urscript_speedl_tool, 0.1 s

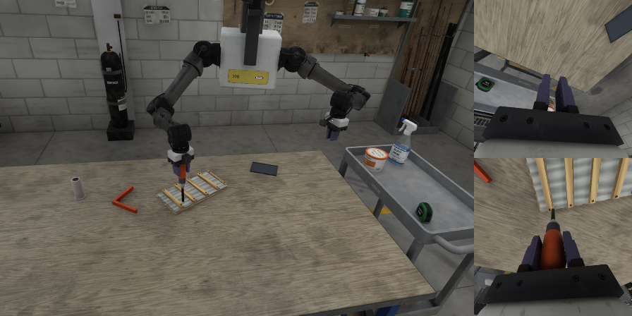R -185 753 1055, 0 100 0, 73 0 69, 35. L 470 635 1211, 0 100 0, -49 0 87, 14. Base. Camera 969, 4 54 84, 100 -6 0

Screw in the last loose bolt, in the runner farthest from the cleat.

speedl(in_tool([0.000, -0.028, 0.011, 0.00, 0.00, 0.00]), a=5) # right
rq_move(255) # right
speedl(in_tool([0.000, 0.000, 0.000, 0.00, 0.00, 0.00]), a=5) # left
rq_move(217) # left
set_base([0.000, 0.000, 0.00])
